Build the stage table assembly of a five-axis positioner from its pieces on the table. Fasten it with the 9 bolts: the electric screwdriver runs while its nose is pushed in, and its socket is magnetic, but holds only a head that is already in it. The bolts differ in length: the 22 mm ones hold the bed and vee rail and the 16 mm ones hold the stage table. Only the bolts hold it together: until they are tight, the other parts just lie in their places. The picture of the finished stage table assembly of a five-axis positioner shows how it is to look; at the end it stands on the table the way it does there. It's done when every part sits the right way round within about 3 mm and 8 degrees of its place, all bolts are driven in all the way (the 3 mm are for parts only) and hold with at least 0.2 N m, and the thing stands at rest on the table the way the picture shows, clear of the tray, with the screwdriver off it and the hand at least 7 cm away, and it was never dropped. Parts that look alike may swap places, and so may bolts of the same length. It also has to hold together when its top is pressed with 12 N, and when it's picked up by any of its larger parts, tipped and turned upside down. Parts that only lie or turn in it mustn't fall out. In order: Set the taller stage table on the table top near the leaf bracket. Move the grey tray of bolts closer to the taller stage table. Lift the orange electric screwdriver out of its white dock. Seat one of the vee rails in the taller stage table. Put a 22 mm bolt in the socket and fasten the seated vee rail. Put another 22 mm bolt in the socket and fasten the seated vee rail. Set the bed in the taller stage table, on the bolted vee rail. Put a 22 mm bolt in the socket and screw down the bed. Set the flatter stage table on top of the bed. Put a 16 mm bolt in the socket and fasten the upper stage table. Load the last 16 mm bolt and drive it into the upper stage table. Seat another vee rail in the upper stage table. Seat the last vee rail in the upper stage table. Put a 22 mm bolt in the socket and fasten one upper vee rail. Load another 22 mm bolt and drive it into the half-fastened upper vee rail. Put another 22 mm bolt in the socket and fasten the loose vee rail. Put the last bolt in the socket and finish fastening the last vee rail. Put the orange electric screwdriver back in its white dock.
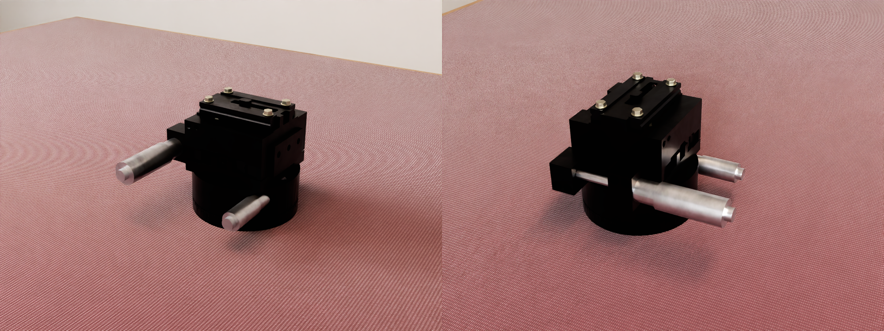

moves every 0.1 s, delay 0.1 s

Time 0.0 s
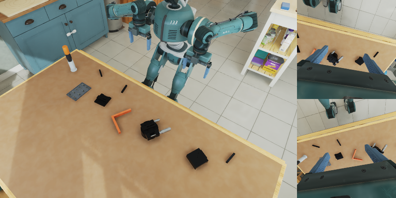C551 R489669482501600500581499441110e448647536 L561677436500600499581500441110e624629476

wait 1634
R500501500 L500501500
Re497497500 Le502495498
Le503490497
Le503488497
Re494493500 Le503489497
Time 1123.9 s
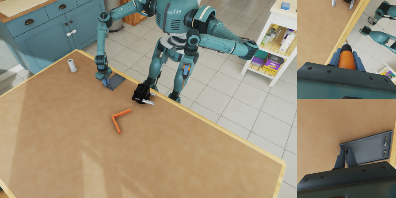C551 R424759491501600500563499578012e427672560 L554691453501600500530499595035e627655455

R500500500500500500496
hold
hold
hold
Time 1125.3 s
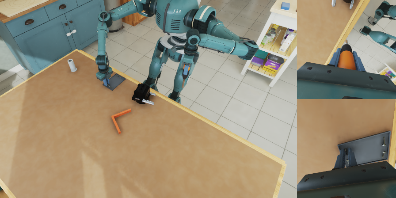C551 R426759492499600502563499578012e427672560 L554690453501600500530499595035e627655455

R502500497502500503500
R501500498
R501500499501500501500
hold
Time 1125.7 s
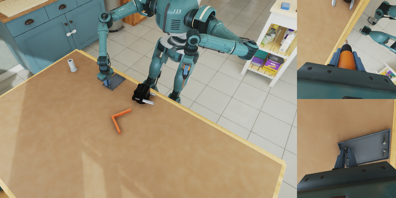C551 R426759491496600505563499578012e429671557 L554691453501600500530499595035e627655455

hold
R500500500500500500497
hold
hold
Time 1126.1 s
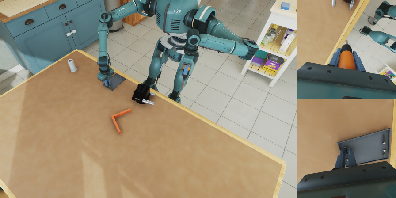C551 R426759491495600505563499578007e429671557 L554691453501600500530499595035e627655455

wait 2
R500501500
R499503501
R499503501
R500502501
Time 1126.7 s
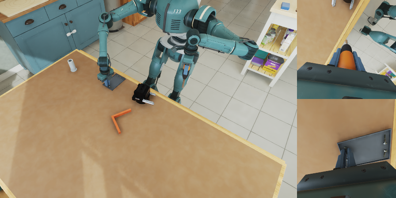C551 R426760491495600505563499578007e429672556 L554691453501600500530499595035e627655455

R500501500
hold
hold
R500500500500500500493
hold
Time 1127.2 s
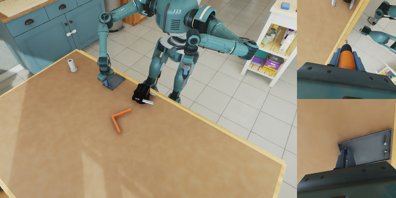C551 R426760491495600505563499578007e429672556 L554691453501600500530499595035e627655455

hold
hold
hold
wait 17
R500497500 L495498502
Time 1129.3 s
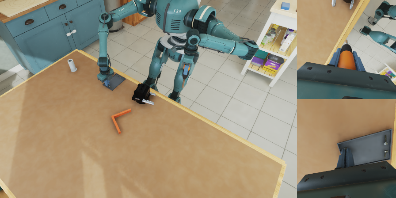C551 R426760491495600505563499578003e429672556 L554691453501600500530499595035e627655455

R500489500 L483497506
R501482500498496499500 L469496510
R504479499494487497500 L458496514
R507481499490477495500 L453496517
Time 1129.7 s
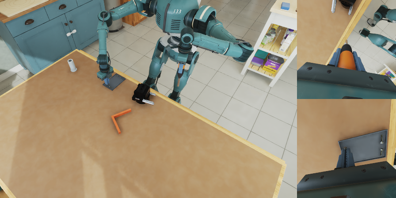C551 R427754491497600501556501583004e427669560 L542690457501600500530499595035e614655449

R510485498486470493500 L452495518e449491487
R512489499485468492500 L453494517e451483492
R513490499483467493500 L452495515
R513490499482467494500 L452496514
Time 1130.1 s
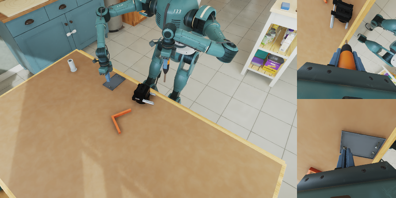C551 R431749490509598483519515597003e423668569 L524688463502600500530499595035e597652445

R513490499481467496500 L453495514
R512490499479468498500 L454494515
R512491499477469500500 L454495517
R513491499476470502500 L453495517e453491513
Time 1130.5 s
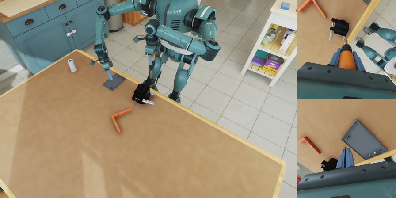C551 R437744489527589463474544586003e421671580 L503686469502600501530499595035e575649445

R513490498474471503500 L452496516
R513490498473472504500 L452496515
R512491499472474506500 L453496516
R513491499471476507500 L456496515499499501500
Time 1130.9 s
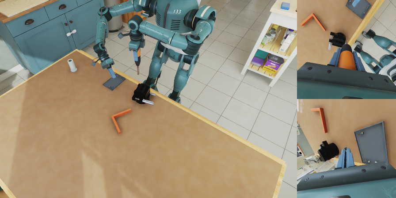C551 R443740489543573447442568546003e422677589 L482685477502600501530499595035e554646452

R513490498469478508500 L462498512
R513490498468479509500 L470500509
R513490498468481511500 L479501506
R513490497467484512500 L487502503
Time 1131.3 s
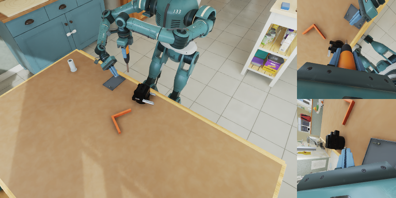C551 R448735488555551434427568491003e425686596 L467685482501600500529500596035e539645462

R513491497466486512500 L495504501
R513491498465488512500 L499505500
R514490498465490513500 L500503500
R513490498467492512500 L500501500
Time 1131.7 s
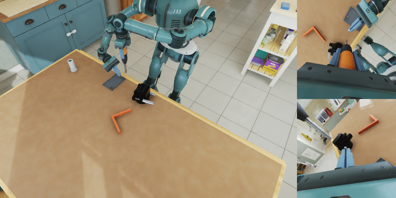C551 R454731487562525426423538448003e432698599 L464687482501600500529500596035e536645464

R513491496471493511500
R512493494477495508500 L500499500
R512494492485497505500
R511495492493498503500
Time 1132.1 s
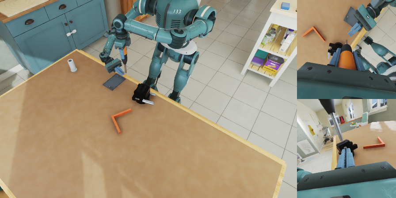C551 R459728486567504426426504433003e439708598 L464688482501600500529500596035e536646464

R508497493
R505498495
R503499497500500500500
R502499499
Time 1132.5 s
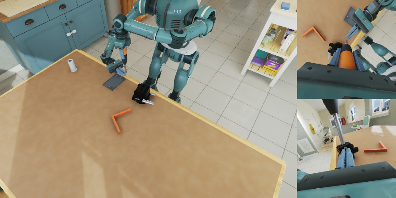C551 R463726483568502426426500432003e441710595 L464687482501600500529500596035e536646464

hold
hold
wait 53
L498499501
L495499502
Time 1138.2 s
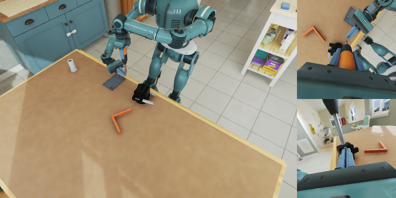C551 R463726483568502426426500432003e441710595 L464687482501600500529500596035e536646464

L494500503
L495501502
L497502501
L499501501
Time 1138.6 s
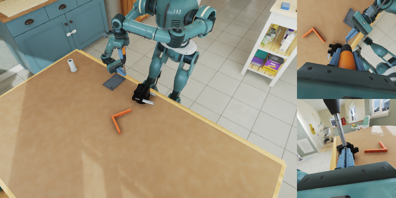C551 R463726483568502426426500432003e441710595 L462688483501600500529500596035e534646466

L500501501
L501501501
L501501500
L500501499500497500500
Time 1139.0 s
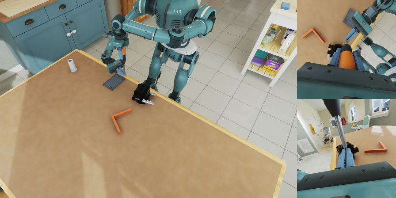C551 R463726483568502426426500432003e441710595 L462689484501600500529500596035e534646466

L500500500500484500500
L501500500500469500500
L501500501500462500500
L500499501500461500500
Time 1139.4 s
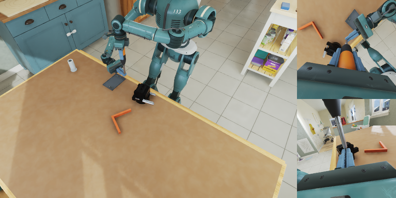C551 R463727483568503427426500432003e441710595 L462690483501600500498500600035e535646466

L499499501500461500500
L499499501500461500500
L499499500500461500500
L499499499500461500500
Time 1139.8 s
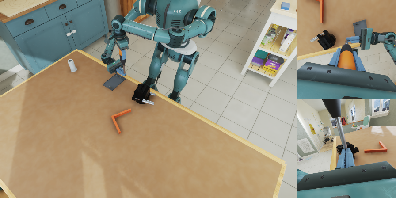C551 R463726483568502427427500432003e441710595 L461690483501600501443500582035e534646466

L500500499500461500500
L501499499500464500500
L501499500
L500500500499498500500
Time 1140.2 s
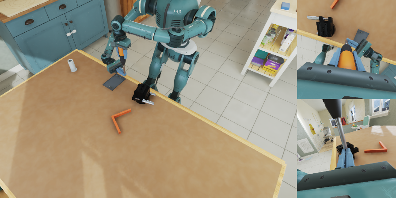C551 R463726483568502426426500432003e441710595 L461690483500600501410500544035e534645466

L500500500500504500500
R500499500
hold
hold
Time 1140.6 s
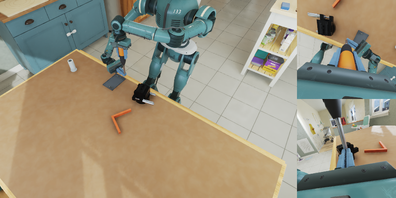C551 R463726483568503426426500432003e441710595 L461690483500600501410500544035e534645466

hold
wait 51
R500500500499500500515
R500500500499500500510
hold
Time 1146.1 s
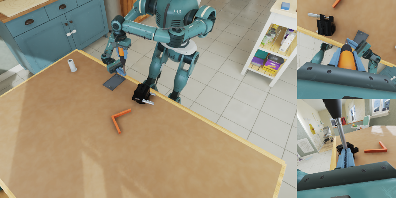C551 R463726483568502426426499432012e441710595 L461690483500600501410500544035e534646466

hold
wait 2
R500500501
R495500506
R489500512501500500500e495493510
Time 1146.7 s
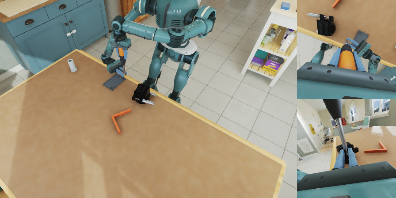C551 R462726484568502426426500432013e441710595 L461690483500600501410500544035e534646466

R484501515507502497500
R482503515515503494500
R485507510524505491500 L503498498500504500500
R489509502531506489500 L507497494500509500500
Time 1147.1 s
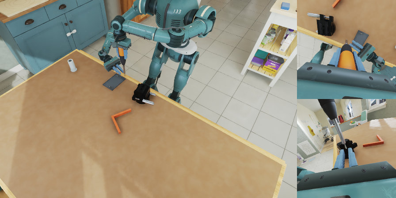C551 R456727489566510425425515436013e438706600 L462690483500600501411500545035e534645466

R492510498533508488500 L514498487500518500500
R492509498534510488500 L520500481500526500500
R492510498534511488500 L524501475500532500500
R492509497533513489500 L526500473500535500500
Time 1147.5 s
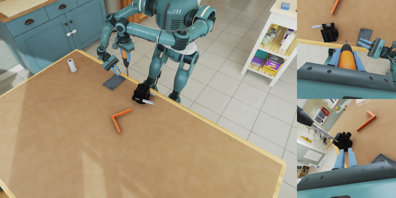C551 R452731488560536429424554464013e430695600 L468690476500600501429500570035e540646461

R492510497532516489500 L527500472500537500500
R491510498532518490500 L527500472500537500500
R491511498531519491500 L526501472500537500500
R491511497530521492500 L525501473500536500500
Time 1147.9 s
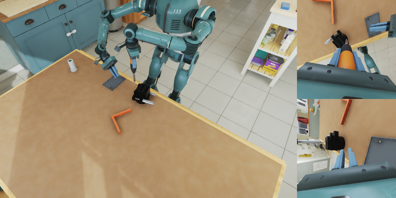C551 R448736487551560438432572513013e424685594 L480691464501600500476500597035e552648453

R492511497529523493500 L522501477500532499500
R493510498528525494500 L518501481500526499500
R492510498527527496500e497480476 L514502486500519500500
R492511498526527497500 L510503490500513500500
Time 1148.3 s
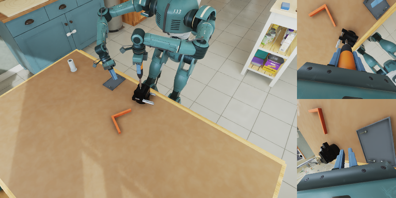C551 R444741486539579452452561563013e422677585 L489692455501600500520500598035e562649448

R493510497524529498500 L505504494500507500500
R493511498523530499500 L501505498
R493510498521531501500 L500503500500501500500
R493510498520532503500 L500502500
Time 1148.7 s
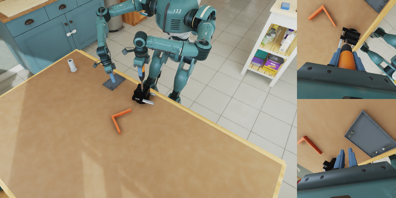C551 R441746484523592470488533594013e422670574 L491694453501600500529500596035e566650447

R493509498518532504500
R493509497517532505500e510492469
R494509498515528505500
R495507498512523505500
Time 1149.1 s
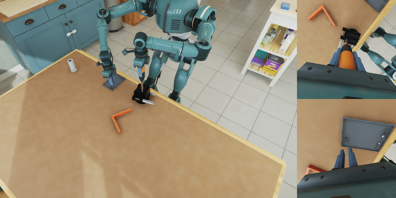C551 R438750483507599489532508594013e426667561 L491695453501600500530500596035e566651447

R496506499509517504500
R497506499506511503500
R499506500503506501500
R499505500501503501500
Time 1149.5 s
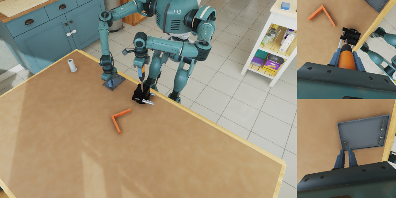C551 R436753483501600500553500585013e430667553 L491695453501600500529500596035e566651447

R500504500
R500504500500500500500
hold
hold
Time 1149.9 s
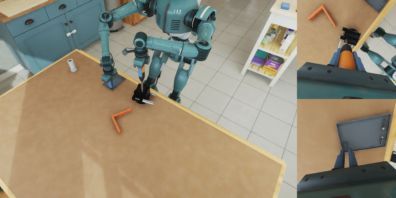C551 R436755483500600501554499584013e431668552 L491695453501600500529500596035e566651447

hold
hold
hold
hold
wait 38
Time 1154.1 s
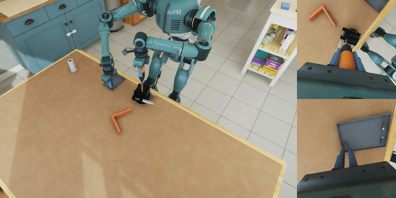C551 R436755483500600501554499584013e431669552 L491695453501600500529500596035e566651447

hold
hold
hold
hold
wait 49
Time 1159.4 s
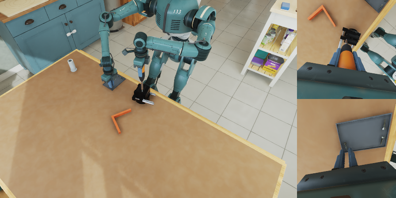C551 R436755483500600501554499584013e431669552 L491695453501600500529500596035e566651447

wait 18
L501499500
L501500500
L501501500
L501502500
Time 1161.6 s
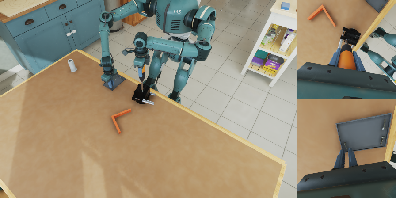C551 R436755483500600501554499584013e431669552 L491695453501600500529500596035e566651447

L501502500
L500502500
L500503501
L500504501
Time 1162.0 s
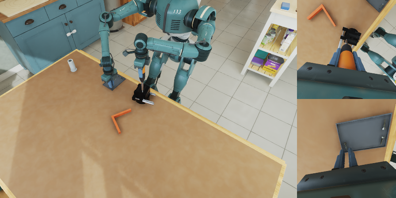C551 R436755483500600501554499584013e431669552 L492696453501600500529500596035e566652447

L500504501
L500504500
L500504500
L501504500
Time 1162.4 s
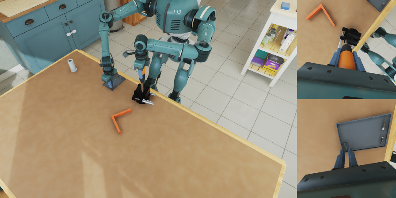C551 R436755483500600501554499584013e431669552 L491699453501600500529500596035e566653447

L501503501
L500499500
hold
hold
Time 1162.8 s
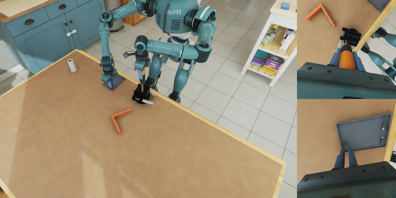C551 R436755483500600501554499584013e431669552 L492700453501600500529500596035e566654447

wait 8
L500501500
L500503500
L500505500
L500505500
L500504500
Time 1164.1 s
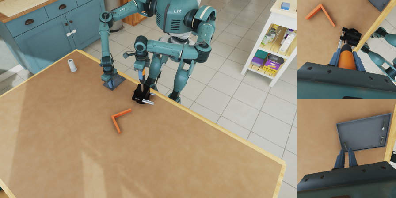C551 R436755483500600501554499584013e431669552 L491700453501600500529500596035e566654447

L500505500
hold
L501505500
hold
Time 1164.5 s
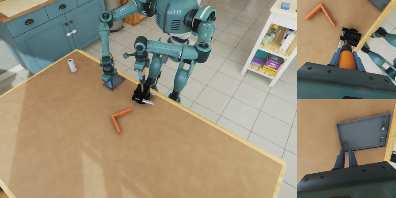C551 R436755483500600501554499584013e431669552 L491701453501600500529500596035e566654447

L501505500
L500505500
hold
L500506500
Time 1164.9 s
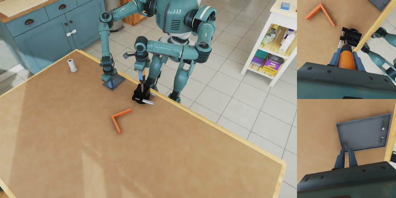C551 R436755483500600501554499584013e431669552 L492701453501600500529500596035e566654447

hold
L500505500
hold
L500505500
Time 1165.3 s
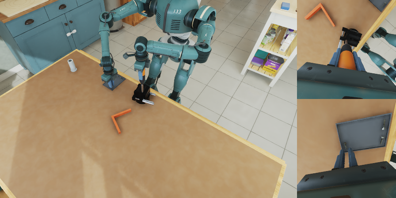C551 R436755483500600501554499584013e431669552 L491701453501600500529500596035e566654447

L500506500
hold
hold
hold
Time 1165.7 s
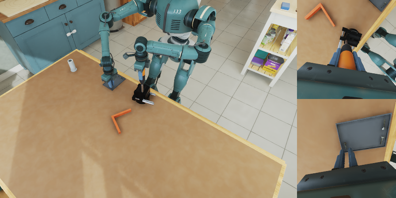C551 R436755483500600501554499584013e431669552 L491701453501600500529500596035e566654447

hold
L500506500
hold
hold
